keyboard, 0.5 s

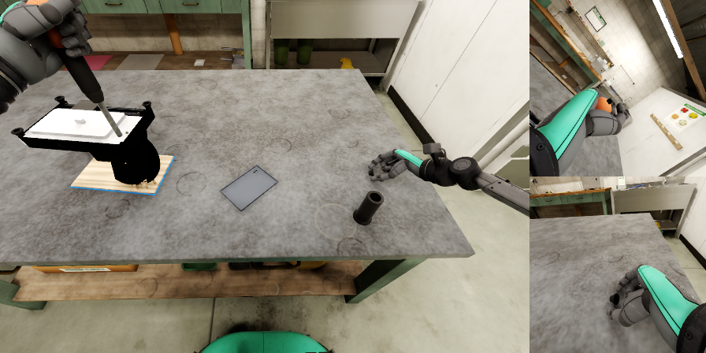R 337 516 452, -64 76 11, 17 -1 99, 21, tips 15 22 124, 15 72 125, 6 44 75, -10 40 66, -21 39 59. L -239 91 384, 88 -11 47, 48 11 -87, 0, tips 36 -64 103, 20 -37 69, 5 -35 69, -9 -33 63, -22 -32 59. Base. Camera 531, 0 77 64, 100 0 0

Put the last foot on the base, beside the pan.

R> x8 thumb 0 5 0 index 1 -4 0 middle 0 0 -3 ring 0 0 -2 little 0 0 -2 L> index -1 0 1 ring -1 0 0
